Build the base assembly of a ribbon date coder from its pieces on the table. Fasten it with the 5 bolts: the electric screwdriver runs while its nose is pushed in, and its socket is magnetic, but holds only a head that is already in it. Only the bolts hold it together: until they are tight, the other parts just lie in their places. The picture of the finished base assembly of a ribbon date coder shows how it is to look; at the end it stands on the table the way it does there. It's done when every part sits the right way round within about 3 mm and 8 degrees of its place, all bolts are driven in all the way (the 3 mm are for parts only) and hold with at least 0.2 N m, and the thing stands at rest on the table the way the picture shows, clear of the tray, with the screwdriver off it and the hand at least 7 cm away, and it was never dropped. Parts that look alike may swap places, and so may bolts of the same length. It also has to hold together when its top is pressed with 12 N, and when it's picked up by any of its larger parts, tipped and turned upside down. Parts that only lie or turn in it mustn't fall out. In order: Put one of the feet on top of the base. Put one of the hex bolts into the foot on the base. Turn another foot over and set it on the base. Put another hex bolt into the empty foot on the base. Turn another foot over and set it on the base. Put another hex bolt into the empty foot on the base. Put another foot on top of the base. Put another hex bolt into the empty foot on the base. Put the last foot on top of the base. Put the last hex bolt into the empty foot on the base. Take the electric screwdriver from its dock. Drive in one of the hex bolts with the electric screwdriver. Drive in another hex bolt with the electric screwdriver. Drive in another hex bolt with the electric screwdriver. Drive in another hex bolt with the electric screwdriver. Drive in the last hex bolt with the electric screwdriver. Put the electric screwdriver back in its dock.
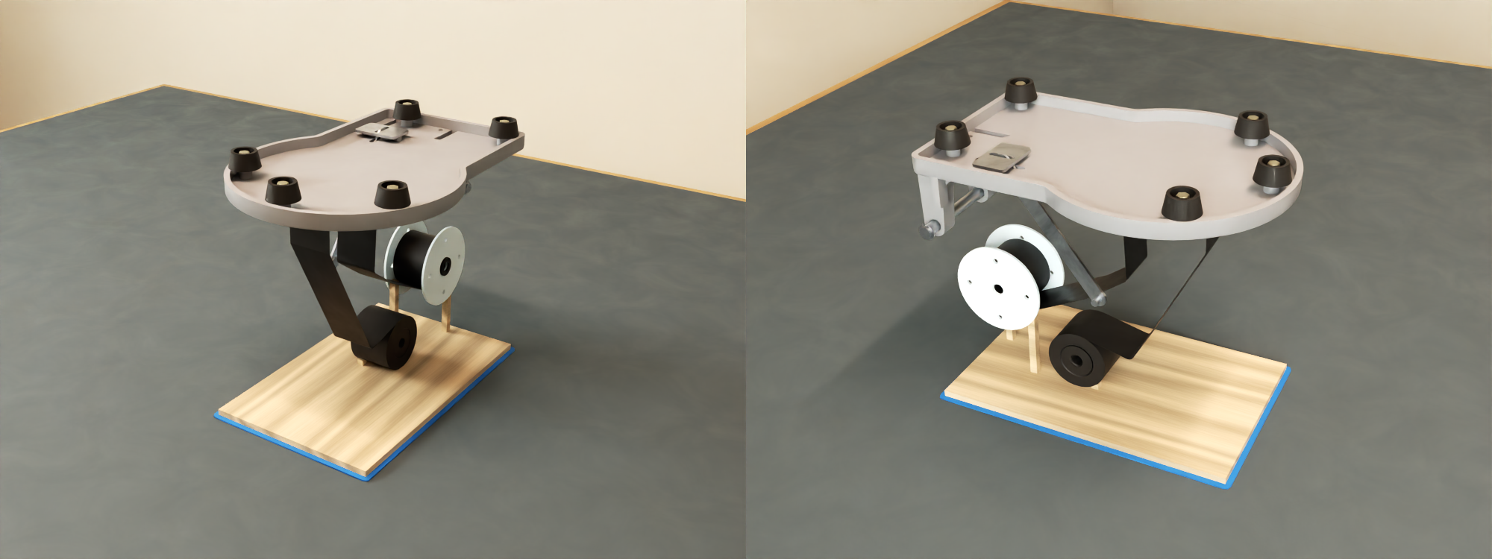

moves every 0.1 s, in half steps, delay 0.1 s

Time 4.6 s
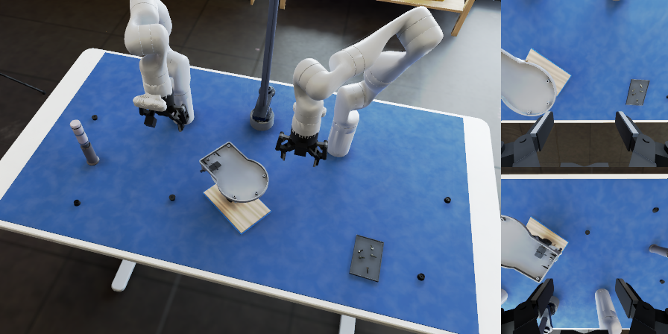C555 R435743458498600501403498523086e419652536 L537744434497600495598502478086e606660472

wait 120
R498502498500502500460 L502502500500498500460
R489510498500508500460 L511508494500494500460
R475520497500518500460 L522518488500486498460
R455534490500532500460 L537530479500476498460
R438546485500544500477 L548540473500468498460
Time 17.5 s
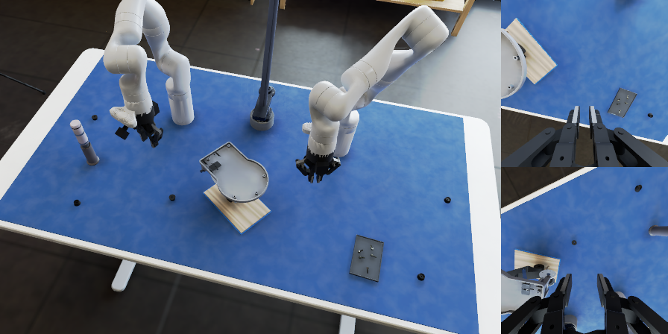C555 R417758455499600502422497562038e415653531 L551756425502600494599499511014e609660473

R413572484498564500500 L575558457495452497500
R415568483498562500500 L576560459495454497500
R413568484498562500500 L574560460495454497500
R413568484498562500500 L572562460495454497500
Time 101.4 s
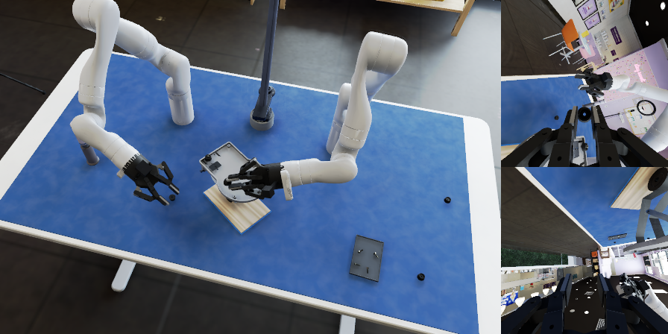C555 R443772414576547455557488582039e394670500 L491752418405530501474416547020e582666458

R447588530536506542500e559486489 L501524571452528470500
R457588541536508542500 L501524571454532472500
R469586551534510542500 L504524573454534474500
R479582559534510542500 L504522573457536476500
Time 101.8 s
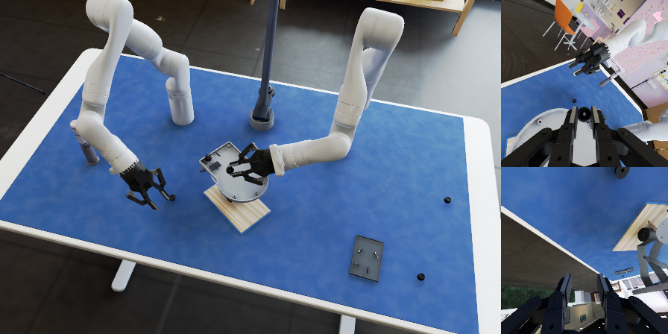C555 R431791422556576468565484575039e404668498 L491756432414550506473444578020e581659473

R490574565532510541500 L503520571461536477500
R498566564528510539500 L502520567465536478500
R506562562527508538500 L502518563470536481500
R512556561525508536500 L501518561470538483500
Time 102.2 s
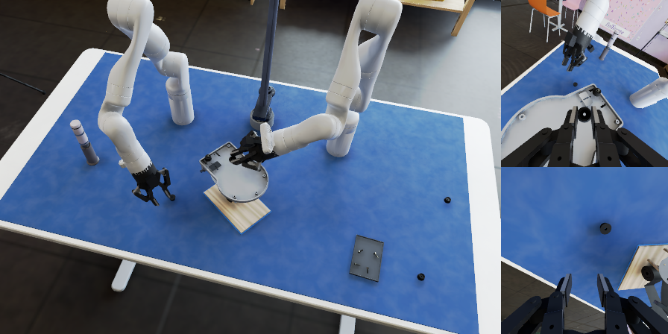C555 R428806436531594483574488566039e419666496 L491760447425566511490472596020e581655484

R514554561523508534500e608514479 L502520567470542483500
R515550556522508532500 L502522575470546483500
R514536542517506525500 L503520569473546485500
R509522527510504519500e551512492 L501516557479540488500
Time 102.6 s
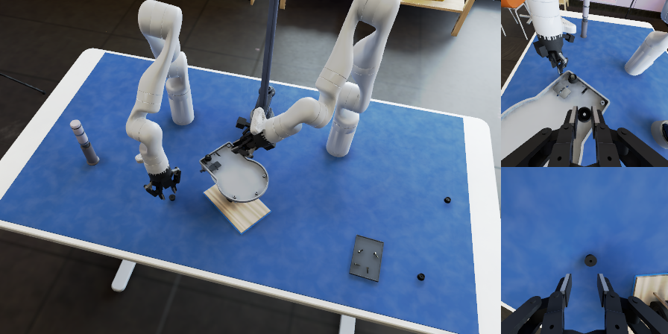C555 R429816448508600498580495560039e439668492 L491763461438577517519493598020e580653490

R505510513 L501510538486528492500
L501508524493518495500
L500504512497508496500
hold
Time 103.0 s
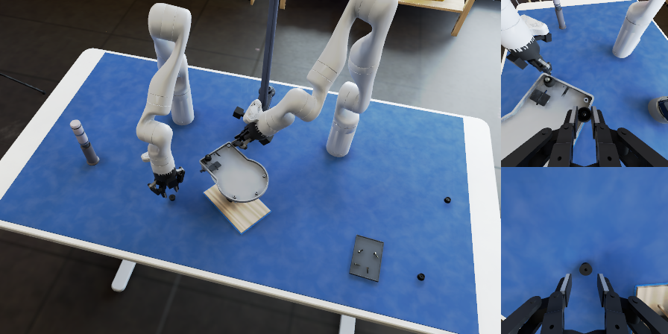C555 R430818451503600500581498559039e445670491 L491765469446582521537501593020e579653492

L500500500500500500500
L500500500
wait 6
L496500501
L493504503
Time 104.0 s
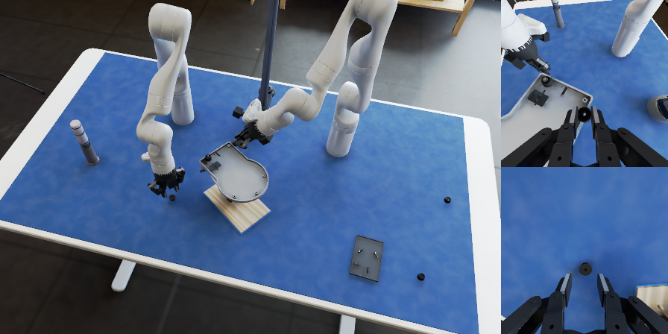C555 R430818451503600501581498559039e445670491 L491766469446582521537501593020e579653492

L485508509
L478512512
L476516513
L479518508
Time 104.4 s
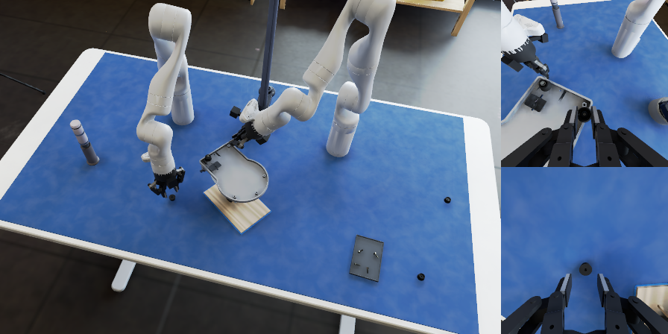C555 R430818451503600501581498559039e445670491 L488767471447582521537501593020e577654491

L485516507
L493514503
L498510500
L500506498
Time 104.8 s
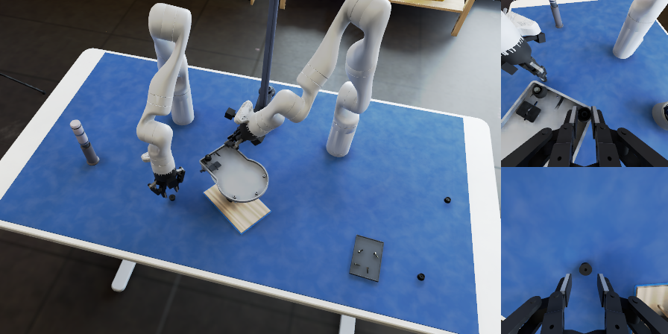C555 R430818451503600501581498559039e445670491 L484771472447582521537501593020e574655487

L500504498
L500504500
hold
hold
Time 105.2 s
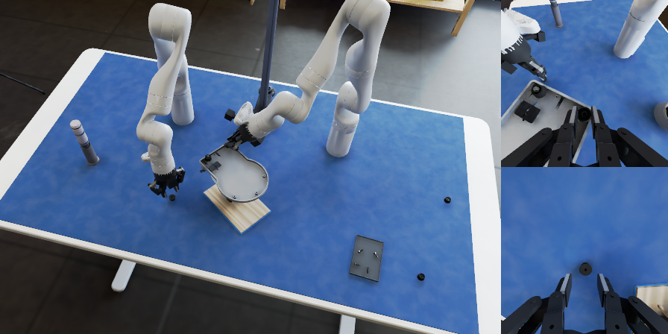C555 R430818451503600500581498559039e445670491 L484772472446582521537501593020e574655487

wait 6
L500502500
hold
hold
L500502500
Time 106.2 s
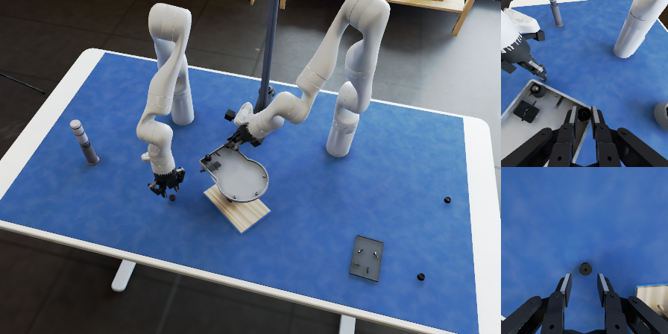C555 R430818451503600500581498559039e445670491 L484772472446582521537501593020e574655487

hold
hold
hold
hold
hold
hold
hold
hold
hold
L500504500
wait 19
L500504500500500500515
